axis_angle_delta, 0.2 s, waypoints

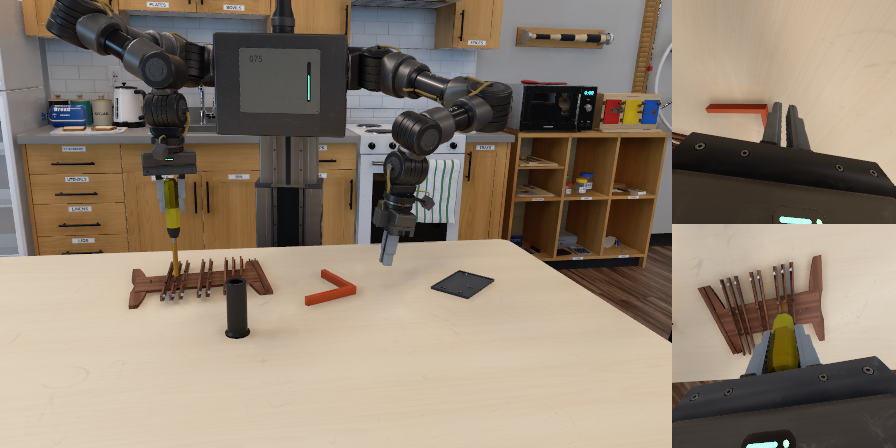R 479 -198 199, 1 1 -100, 34 -94 0, 29. L 485 277 92, -1 -15 -99, 94 33 -7, 8. Base. Camera 1677 187 503, -96 -2 -27, -3 100 2

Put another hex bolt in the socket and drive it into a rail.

right position: 0.3 0.5 1.1; rotation: -0.34 0.78 -0.52 0.7; gripper: 0.0
left position: -0.6 3.2 -0.3; rotation: 0.16 0.05 0.99 17.2; gripper: 0.9
base: 0.0 0.0 0.0
